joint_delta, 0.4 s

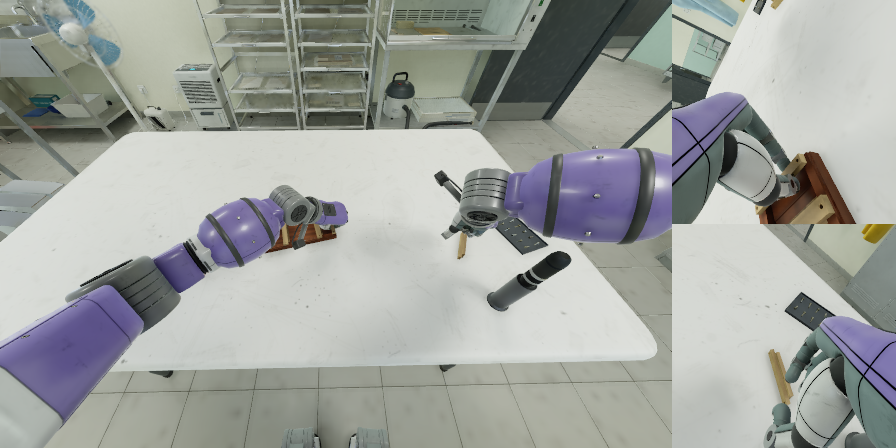R joints 121 56 -121 111 51 -76 133, 506 -297 863, 8 15 -99, 46 -88 -9, 14, tips 17 26 106, 17 67 108, 6 43 74, -10 41 66. L joints 72 23 -63 79 51 -44 -38, 593 12 786, 40 9 -91, -25 97 -2, 0, tips 15 -37 124, 16 -57 125, 7 -45 64, -10 -42 57. Torso joints 431. Base. Head 0 50. Camera 163 0 1309, 64 0 -77, 0 -100 0

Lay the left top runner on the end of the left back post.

R474453498415564439606501t500500500i499500500m500500500r500500500 L502502501505499497503500t501491497i501507498m500500500r500500500 T498 B500500500
